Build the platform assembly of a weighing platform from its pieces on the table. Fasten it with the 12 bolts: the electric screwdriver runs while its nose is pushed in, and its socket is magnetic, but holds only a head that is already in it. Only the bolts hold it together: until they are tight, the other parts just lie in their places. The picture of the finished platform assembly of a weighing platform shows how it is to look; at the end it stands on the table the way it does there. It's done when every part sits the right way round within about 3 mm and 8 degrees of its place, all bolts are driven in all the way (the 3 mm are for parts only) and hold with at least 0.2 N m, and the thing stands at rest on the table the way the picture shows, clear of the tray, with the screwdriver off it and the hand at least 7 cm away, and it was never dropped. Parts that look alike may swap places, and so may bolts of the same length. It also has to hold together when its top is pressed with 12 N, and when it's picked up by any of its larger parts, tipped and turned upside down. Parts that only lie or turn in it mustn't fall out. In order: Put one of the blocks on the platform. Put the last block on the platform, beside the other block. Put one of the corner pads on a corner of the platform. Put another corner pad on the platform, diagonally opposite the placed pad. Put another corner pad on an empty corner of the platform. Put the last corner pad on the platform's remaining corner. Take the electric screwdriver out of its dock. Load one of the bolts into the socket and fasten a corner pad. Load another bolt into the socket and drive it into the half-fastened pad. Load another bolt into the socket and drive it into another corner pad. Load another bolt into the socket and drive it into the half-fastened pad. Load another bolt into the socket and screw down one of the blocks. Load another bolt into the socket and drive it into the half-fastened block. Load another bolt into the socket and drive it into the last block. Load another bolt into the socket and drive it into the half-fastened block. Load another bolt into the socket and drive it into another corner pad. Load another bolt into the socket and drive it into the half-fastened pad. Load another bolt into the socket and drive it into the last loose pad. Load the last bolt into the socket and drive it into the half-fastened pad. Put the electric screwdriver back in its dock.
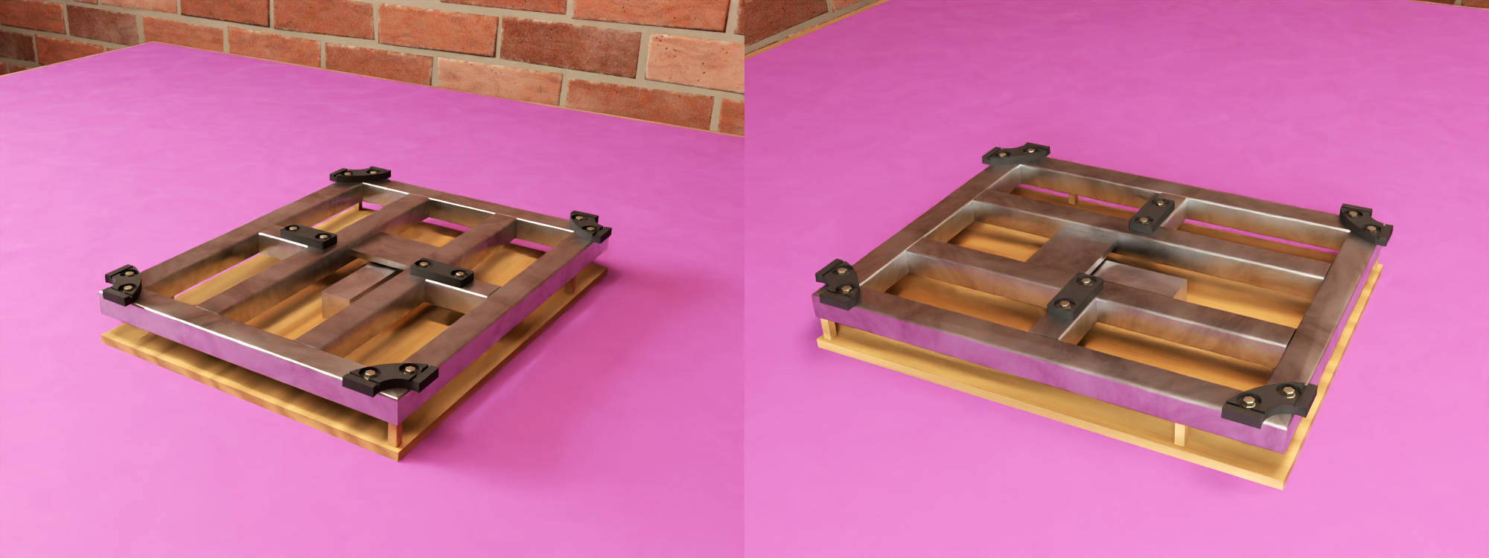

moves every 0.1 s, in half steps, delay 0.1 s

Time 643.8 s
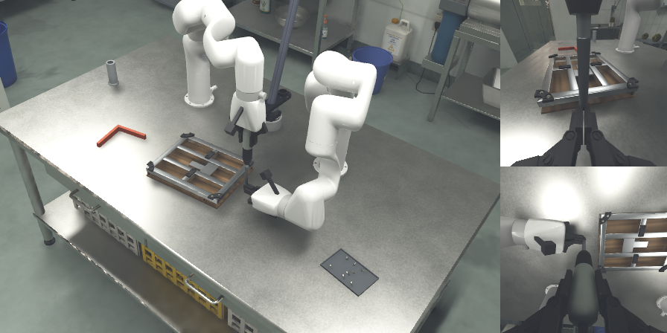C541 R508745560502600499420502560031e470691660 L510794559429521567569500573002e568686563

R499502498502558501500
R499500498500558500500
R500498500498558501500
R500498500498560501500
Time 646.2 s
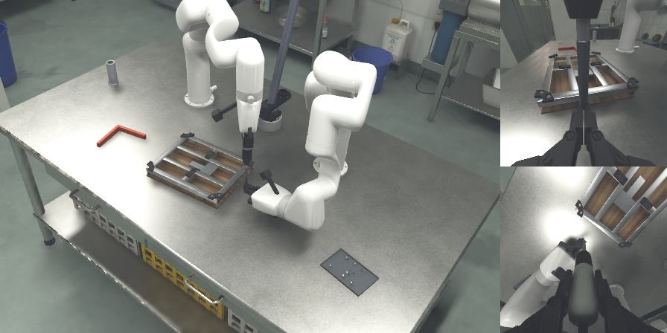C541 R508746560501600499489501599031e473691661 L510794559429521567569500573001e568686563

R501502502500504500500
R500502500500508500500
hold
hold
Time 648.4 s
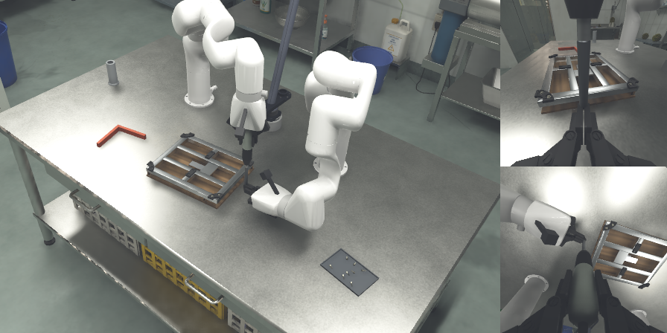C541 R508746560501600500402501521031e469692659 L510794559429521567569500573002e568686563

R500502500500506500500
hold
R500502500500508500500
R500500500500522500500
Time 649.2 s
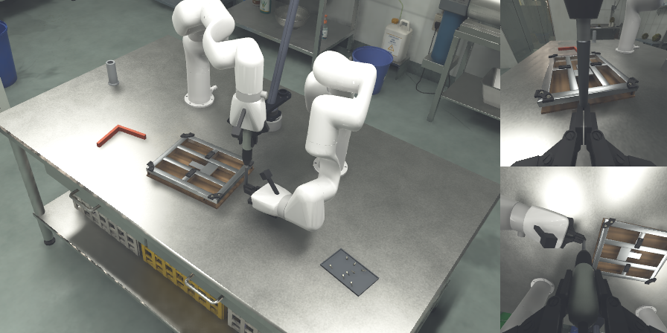C541 R508746560502600500408502539031e470692659 L510794559429521567569500573002e568686563

R502502499501540502500
R502502499500540500500
R498502501500532500500
R498500501500510500500
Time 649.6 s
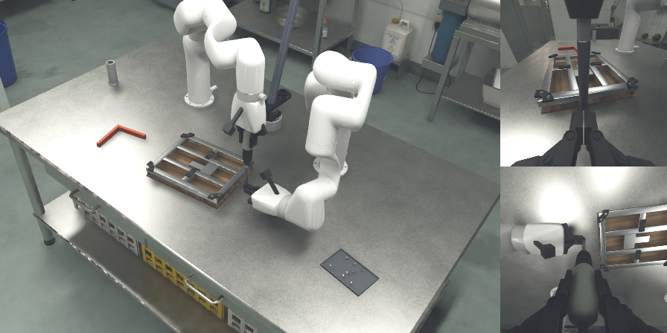C541 R508746560501600499424501566031e471691660 L511794559429521567569500573001e568686563

R500502500500494500500
hold
R500502500500498500500
hold
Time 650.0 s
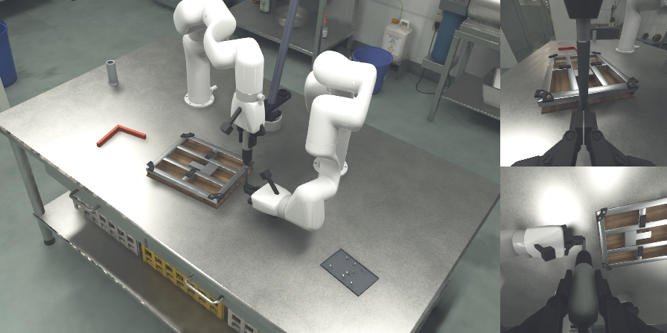C541 R508746560502600499427502568031e471691660 L510794559429521567569500573001e568686563

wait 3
R500500500
hold
R500494500
R502486501
R505478503500502500500
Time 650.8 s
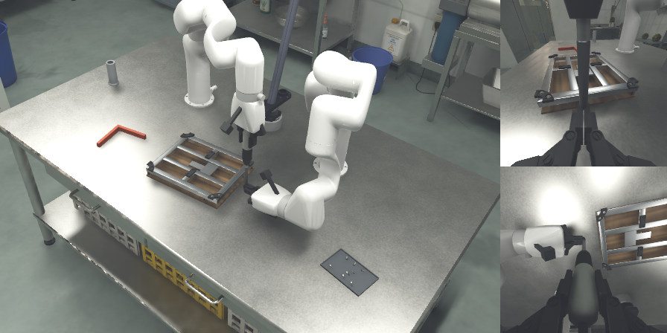C541 R508746560501600499426501568031e471691660 L510794559429521567569500573001e568686563

R508472508
R509472510500504500500
R506484509500504500500
hold
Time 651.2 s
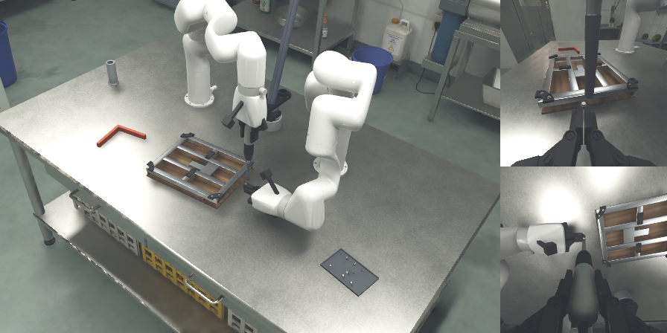C541 R509741561501600499428501569031e472691661 L510794559429521567569500573001e568686563

hold
hold
hold
hold
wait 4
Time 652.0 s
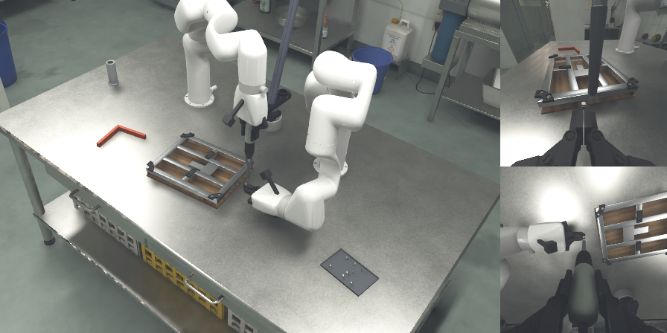C541 R509741562501600499428502569031e472691661 L510794559429521567569500573001e568686563

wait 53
R497502497
R494506493500498500500
R492512492500496500500
R491514490500496500500
R494512493500496500500
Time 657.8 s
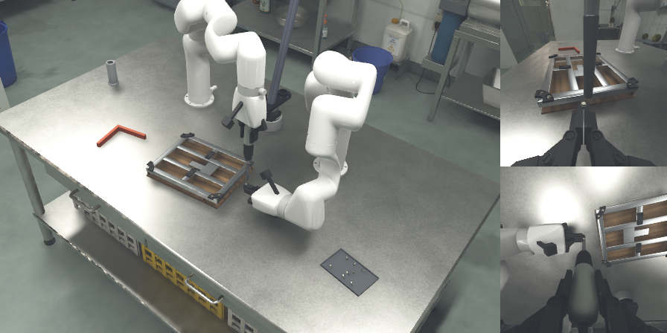C541 R508742561501600499427502568031e471691660 L510794559429521567569500573001e568686563

R498510499
R500504500
R500504500
hold
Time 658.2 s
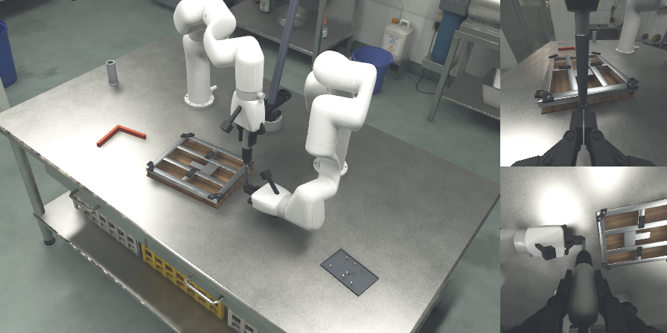C541 R508745560501600499426502567031e471691660 L510794559429521567569500573001e568686563

R500502500500504500500
R500502500500516500500
R500502500500516500500
R500502500500486500500
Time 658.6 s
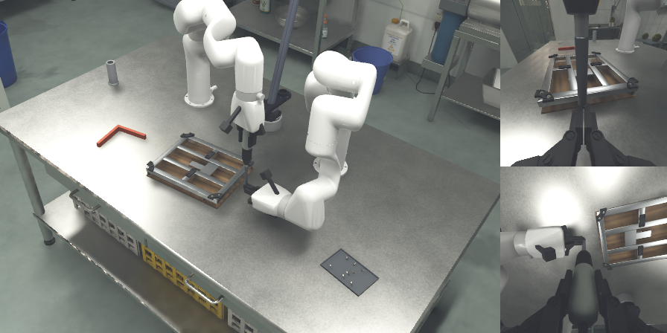C541 R507745560502600499429502571031e471691660 L511794559429521567569500573001e568686563

R502504499500466500500
R500504500500498500500
R500504500500530500500
R500504500500506500500
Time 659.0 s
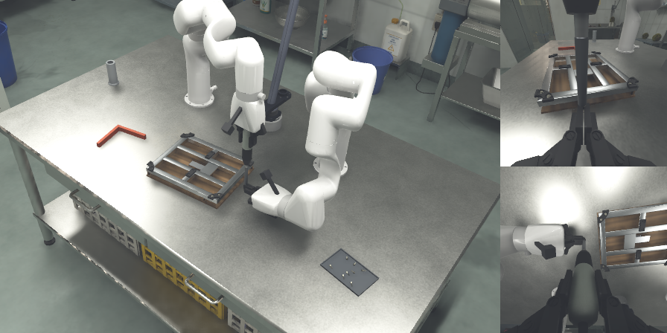C541 R507745560502600499425502566031e471691660 L511794559429521567569500573001e568686563

R502504499500474500500
R500504500500482500500
R500504500500502500500
R500504500500508500500
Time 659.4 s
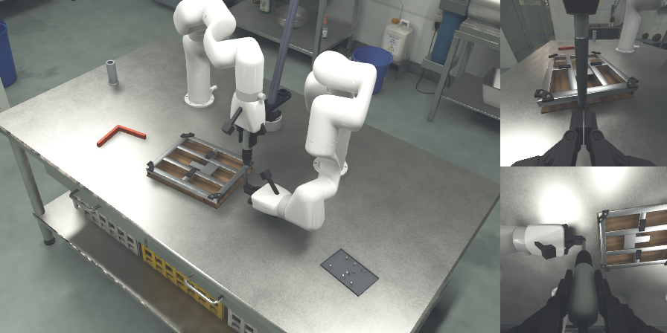C541 R508745560501600499423502563031e471692660 L511794559429521567569500573001e568686563

hold
hold
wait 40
R501502502
R501496502
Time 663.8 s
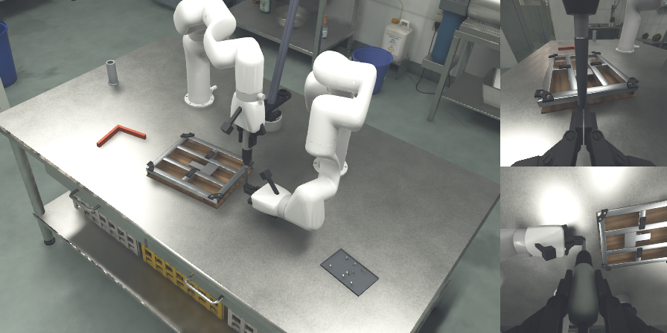C541 R508745560501600499425502566031e471692660 L510794559429521567569500573001e568686563

R501492502
hold
hold
R502496499
R502498499
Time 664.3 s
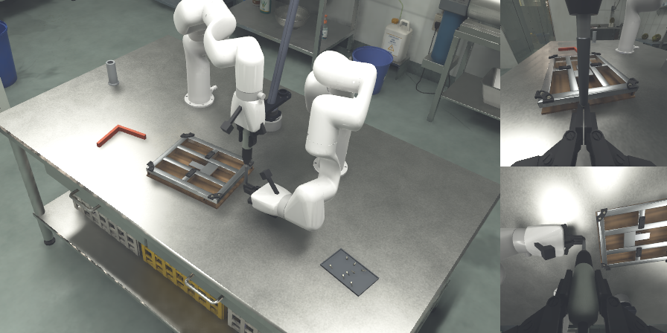C541 R508745560501600499425502566031e471691660 L510794559429521567569500573001e568686563

R502500501
R501502502
hold
R498498499
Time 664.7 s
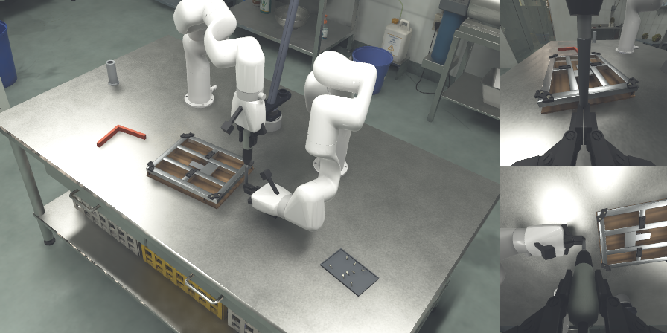C541 R508745560501600499425502566031e471691660 L511794559429521567569500573001e568686563

hold
R499498498
hold
R504498499
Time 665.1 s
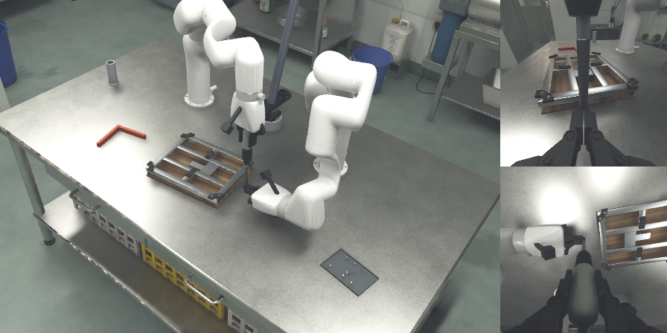C541 R508745560501600499425502566031e471691660 L510794559429521567569500573001e568686563

R502496499
R500496500500504500500
R498498501499520498500
R500498500499526498500
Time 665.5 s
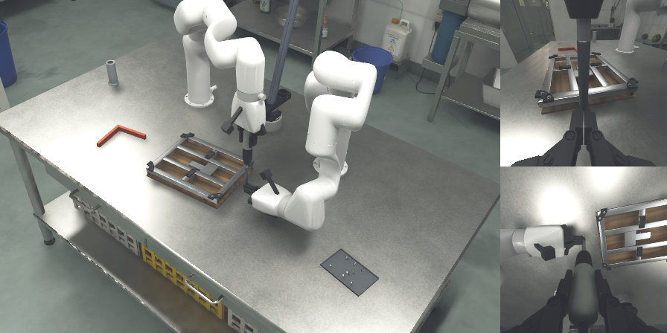C541 R508745560501600499427501568031e471692660 L510794559429521567569500573001e568686563

R500498500500486500500
R502500499500454500500
R500500500499494498500
R501500502499534498500
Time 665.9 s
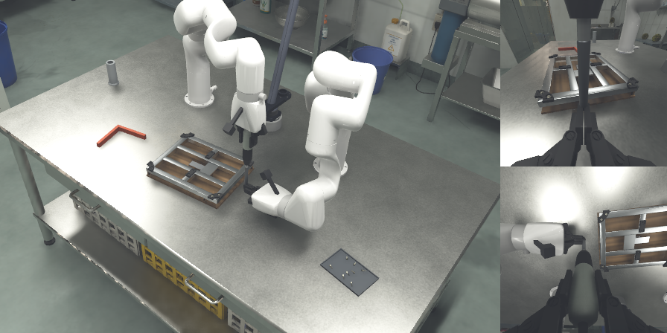C541 R508746560501600499421501561031e471692660 L511794559429521567569500573001e568686563

R501500502500508500500
R502500499500474500500
R498502499500482500500
R498500501500504500500
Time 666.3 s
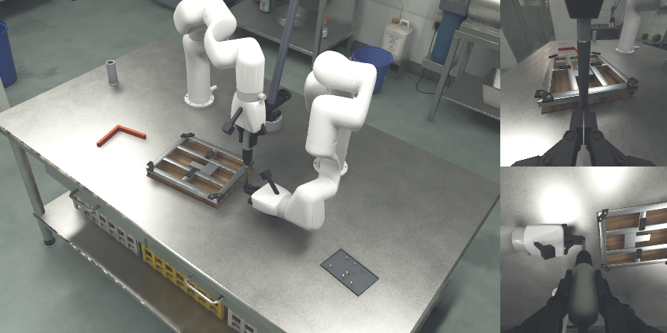C541 R508746560501600499422502563031e471691660 L510794559429521567569500573001e568686563

R500500500500508500500
hold
hold
hold
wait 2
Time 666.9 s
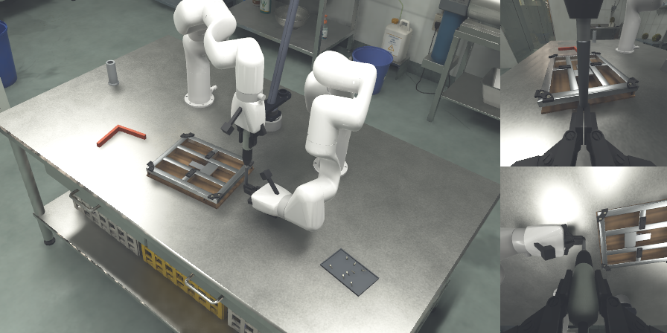C541 R508746560501600499425502566031e471691660 L510794559429521567569500573001e568686563

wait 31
L500498500500500500514
L500500500500500500508
hold
hold
R500496500
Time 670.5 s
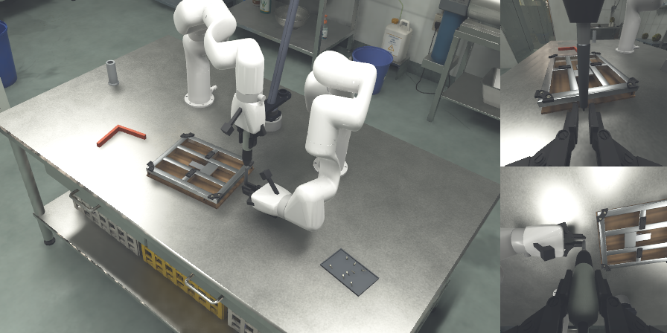C541 R508746560501600500425501566031e471691660 L510794559429521567569500573014e568686563

R500492500 L505500497
R500488500 L512498491
R500480500 L525494477
R500470500 L536490464
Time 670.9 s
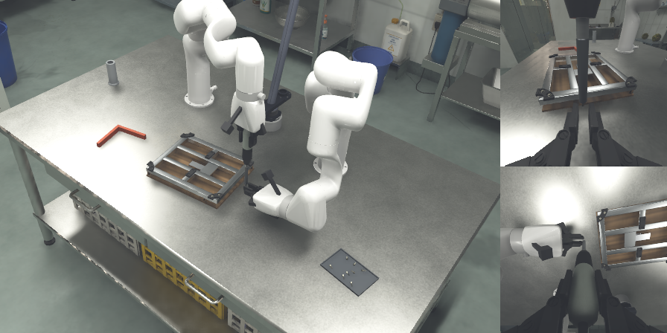C541 R508745560501600499425502566031e471691660 L512794557429521567569500573014e569686562

R500472500 L537490461
R500480500 L526494473
R500490500 L514498484
hold
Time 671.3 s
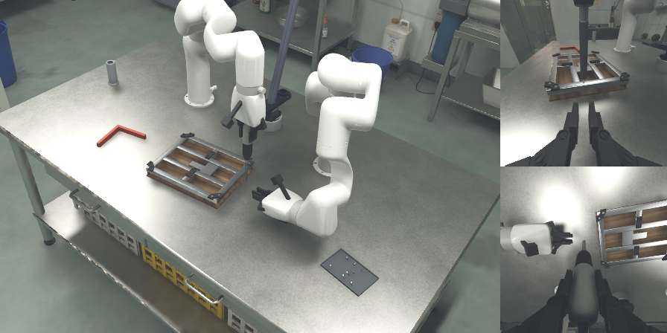C541 R508740560501600499425502566031e472692659 L519792550429521567569500573014e571687561

hold
hold
hold
hold
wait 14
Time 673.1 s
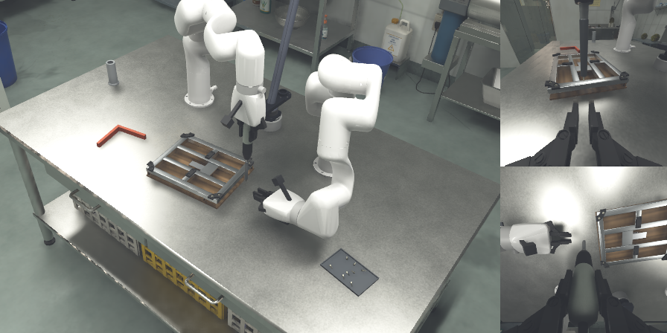C541 R508740560501600499425502566031e472692659 L519792550429521567569500573014e572687560

hold
hold
hold
hold
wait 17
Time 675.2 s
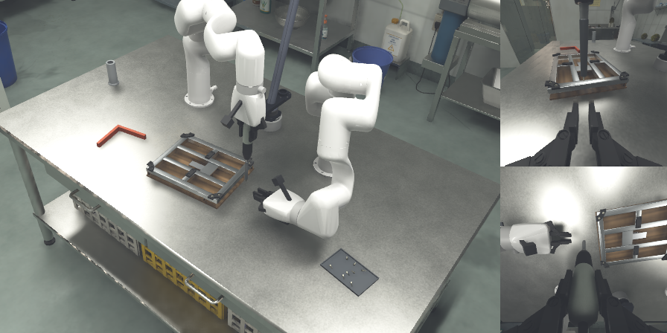C541 R508740560501600499425502566031e472692659 L519792550429521567569500573014e572687560

hold
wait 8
R501498502500502500500 L501500498501500498500
R503496510500506500500 L505500495504500493500
R504496522500510500500 L513498488507498486495
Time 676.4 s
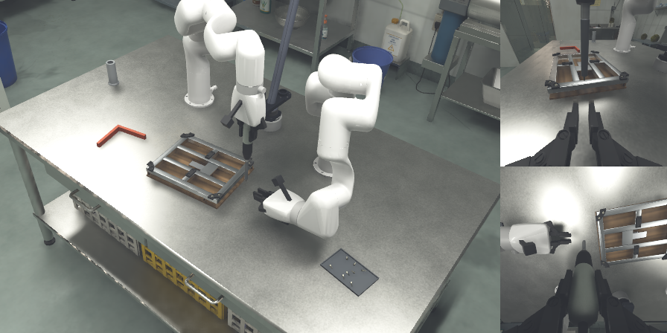C541 R508740560501600499426502567031e472692659 L520792550429522567569498573014e572687560

R504496540500518500500 L526494479513494472500
R504498557500526500500 L538492470521490455500
R506498571500534500500 L548492463527488445500
R509502576500534500500 L552494460528486441500
